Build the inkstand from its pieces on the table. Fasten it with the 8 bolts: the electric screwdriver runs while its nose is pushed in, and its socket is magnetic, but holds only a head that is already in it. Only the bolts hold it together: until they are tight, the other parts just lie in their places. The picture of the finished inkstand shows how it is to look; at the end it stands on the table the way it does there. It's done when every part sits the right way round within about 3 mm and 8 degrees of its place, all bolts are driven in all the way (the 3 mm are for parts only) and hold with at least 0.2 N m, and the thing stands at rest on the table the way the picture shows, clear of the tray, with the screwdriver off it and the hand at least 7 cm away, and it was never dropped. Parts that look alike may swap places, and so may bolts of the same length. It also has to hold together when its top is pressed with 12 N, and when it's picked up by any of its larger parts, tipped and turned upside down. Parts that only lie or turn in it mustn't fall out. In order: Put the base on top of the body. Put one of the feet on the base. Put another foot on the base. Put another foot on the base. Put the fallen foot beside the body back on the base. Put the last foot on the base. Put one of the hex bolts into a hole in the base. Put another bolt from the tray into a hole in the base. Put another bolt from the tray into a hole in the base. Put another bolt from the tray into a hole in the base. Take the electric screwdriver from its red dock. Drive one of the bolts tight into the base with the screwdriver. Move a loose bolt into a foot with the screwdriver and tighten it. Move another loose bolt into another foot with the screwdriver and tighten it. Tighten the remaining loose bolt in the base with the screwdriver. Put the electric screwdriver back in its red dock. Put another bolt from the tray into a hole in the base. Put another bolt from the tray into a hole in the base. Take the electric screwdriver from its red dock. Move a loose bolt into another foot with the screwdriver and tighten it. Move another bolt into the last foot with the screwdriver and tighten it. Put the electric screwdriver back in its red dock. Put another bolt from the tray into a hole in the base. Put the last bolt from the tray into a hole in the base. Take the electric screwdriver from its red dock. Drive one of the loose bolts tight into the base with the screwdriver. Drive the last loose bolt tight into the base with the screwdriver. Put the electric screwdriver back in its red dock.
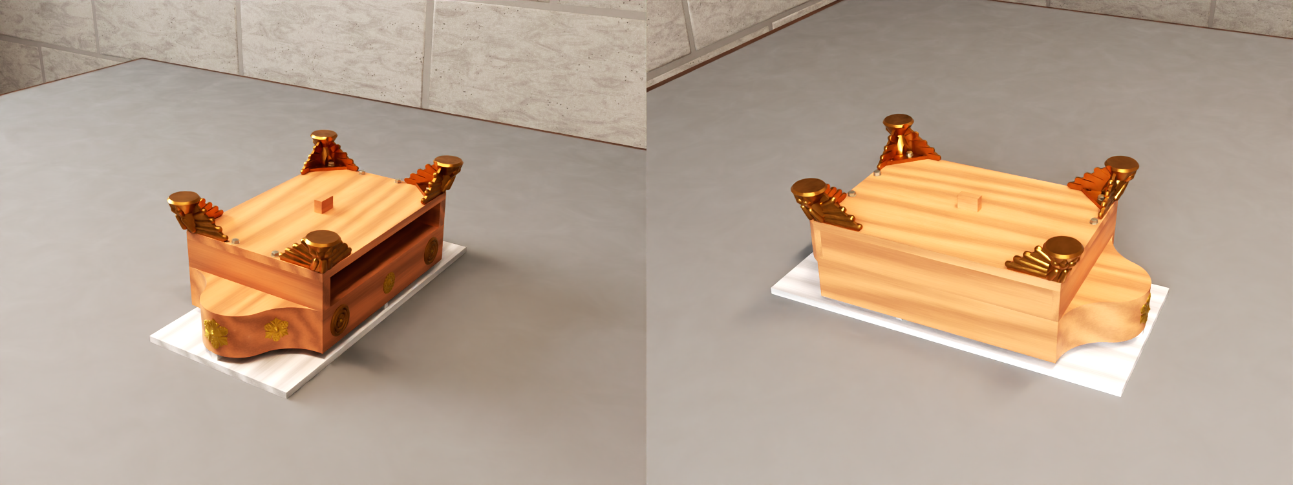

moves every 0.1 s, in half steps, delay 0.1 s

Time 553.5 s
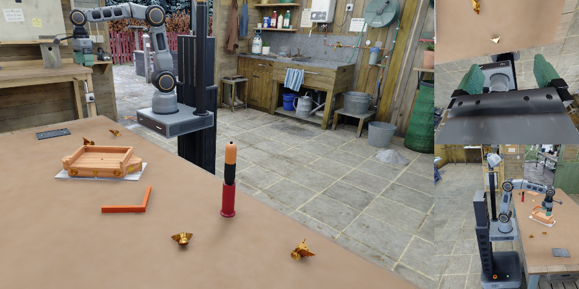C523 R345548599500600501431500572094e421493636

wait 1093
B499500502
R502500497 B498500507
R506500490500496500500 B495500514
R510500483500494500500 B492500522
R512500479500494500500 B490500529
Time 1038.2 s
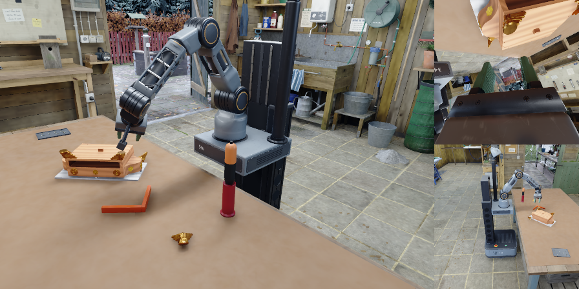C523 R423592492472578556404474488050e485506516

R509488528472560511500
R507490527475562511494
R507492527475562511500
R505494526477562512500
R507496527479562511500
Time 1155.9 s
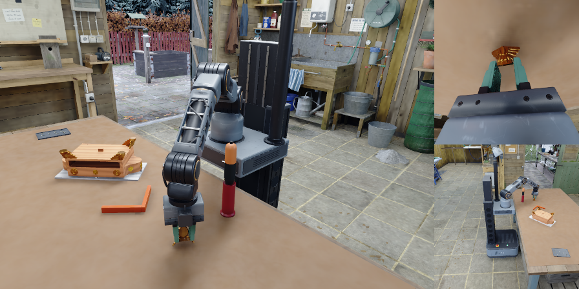C523 R481627401500600501598500522027e497539475

R500498500500500500490
hold
hold
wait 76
R499498502
R499492502
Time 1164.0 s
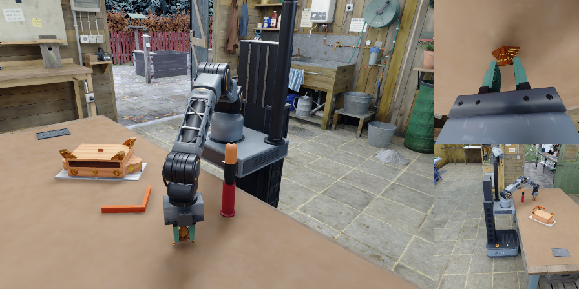C523 R481627401500600501598500522027e497539475

R500484504499496502500
R499474509499486502500
R499462518500474504500
R499450525500464504500
R499444532499452506500
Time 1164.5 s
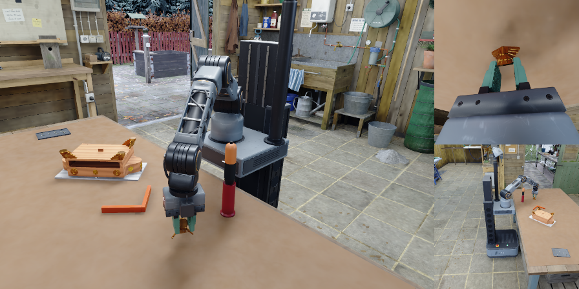C523 R481619405497600500593503538027e498531479

R499442541500444507500
R498442546502438508500
R497440547502436508500
R497440547500434507500
R497440547499434509500
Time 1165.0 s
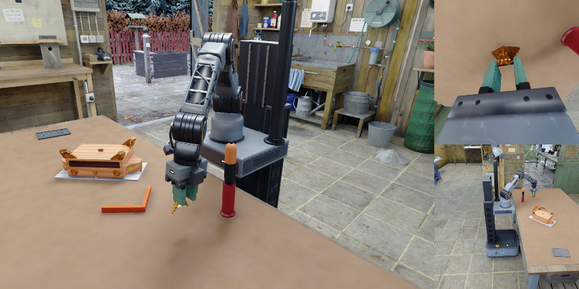C523 R480604416491600497559508581027e500515491

R499440548499434509500
R500440547502436508500
R500440547502436508500
R500440547499436509500
R500440547499434509500
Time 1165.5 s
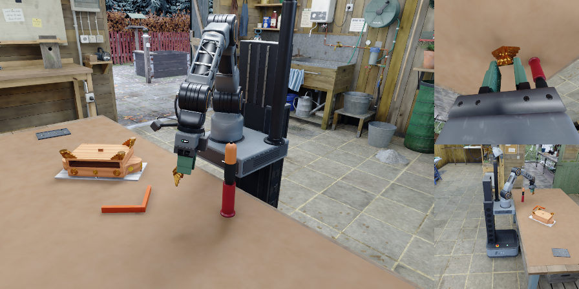C523 R480589428488599490503511599027e503502508

R498438546501434510500
R498440546502436508500
R500440547500436507500
R500440547499434509500
R501440545501434510500
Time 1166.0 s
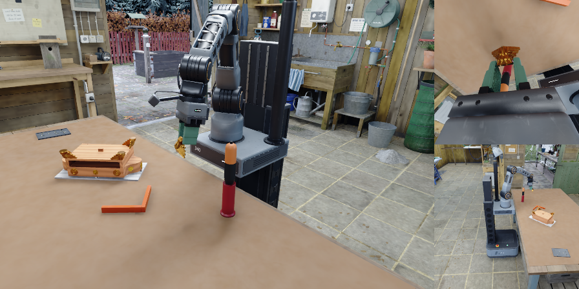C523 R480573440489598482446509584027e506495526

R501442545502436508500
R501440545500434507500
R500440547499434509500
R499442544499438509500
R501448540500444507500
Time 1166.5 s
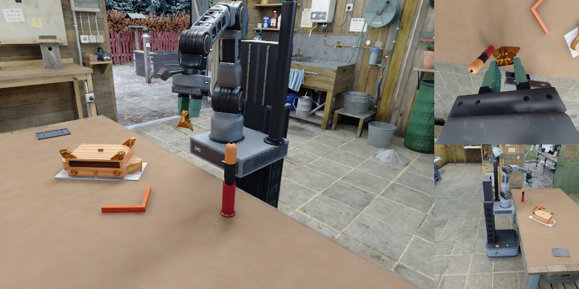C523 R480558452493597477409504541027e511493542

R501456533500452507500
R502466524501462505500
R500478516500474504500
R499488509499486502500
R500494504500494500500
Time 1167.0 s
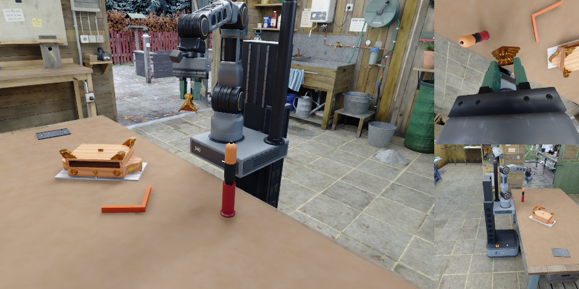C523 R480551458497597475401500512027e513493549

hold
hold
hold
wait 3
R500504500
R500516500e501516503
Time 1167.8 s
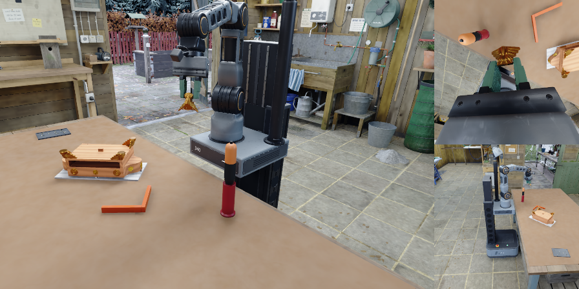C523 R480551458497597476401500511027e513493549

R500532500e501534503
R500542500e501546503
R500538500e501544503
R499528502
hold
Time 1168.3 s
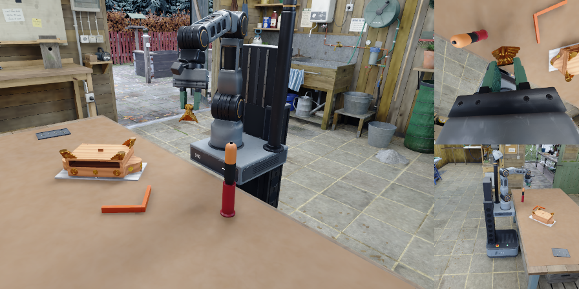C523 R480560458497597476401500511027e513502549

hold
hold
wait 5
B500500499
R497500501 B498500495
R493500503500502500500 B496500489
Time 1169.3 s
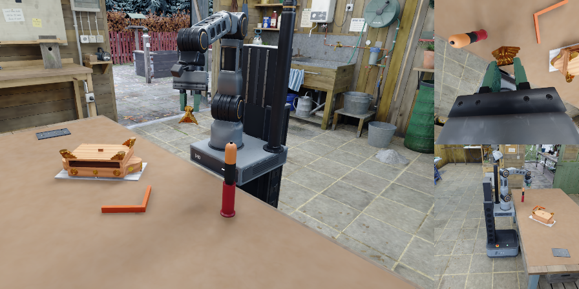C523 R480560458497597476401500511027e513501549

R486498508500504500500 B493500480
R479498511499506502500 B491500473
R477498512499508502500 B489500466
R478500513500508500500 B486501460
R480500514500506500500 B484501453
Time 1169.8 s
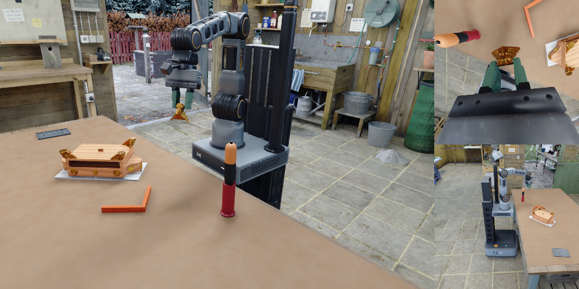C523 R471560468493597476403499524027e517501553

R482498515500506500500 B482501448
R483498513 B480501444
R486500512500504500500 B478501438
R487500513499506502500 B476501432
R486498515499506502500 B475502427
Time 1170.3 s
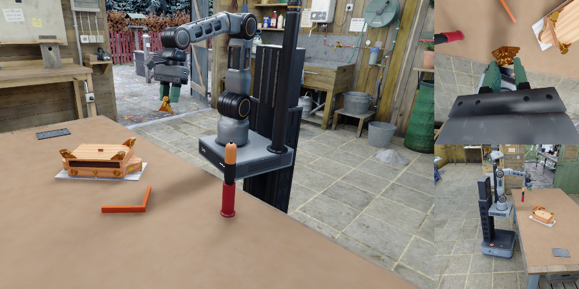C523 R458560490488597479412500547027e526502561

R486498515500506500500 B473502423
R489500514 B472502420
R494500510500504500500 B471502419
R495500509 B470502415
R497498510500502500500 B470503413
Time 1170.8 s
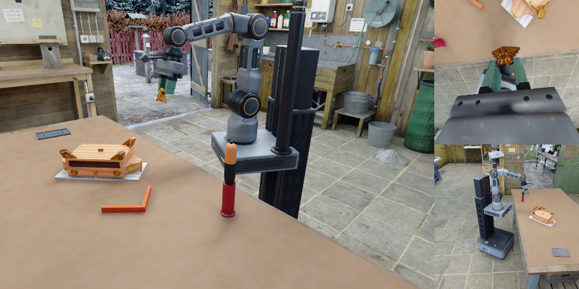C523 R452560523481597483432500573027e539502568

R498498508500502500500 B469503411
R499498506 B469503412
R499500502 B469503414
B469503414
B469503414
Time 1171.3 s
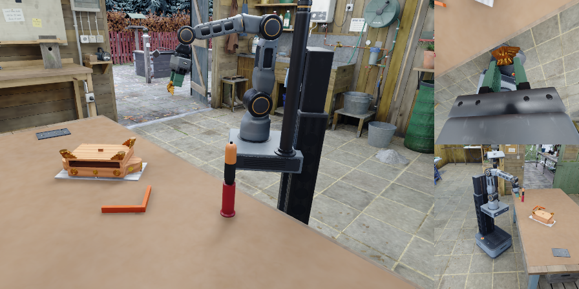C523 R459560558477597490460500592027e556502571

R502498497 B470503416
R500500496 B471503418
R500500493 B472503421
R499498490500498500500 B473502425
R497498489500496500500 B475502428
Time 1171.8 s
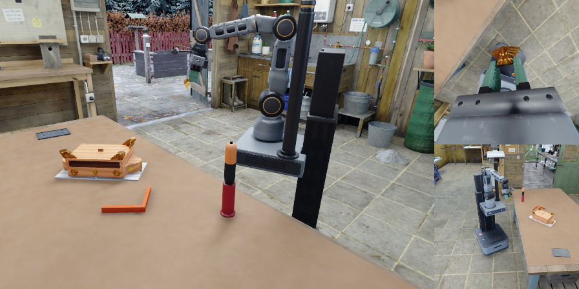C523 R475560584475597498489500599027e571502570

R497500486500496500500 B476502432
R496500488 B478502435
R495500485500496500500 B480502442
R493498484500494500500 B482502447
R492500481500494500500 B483502453
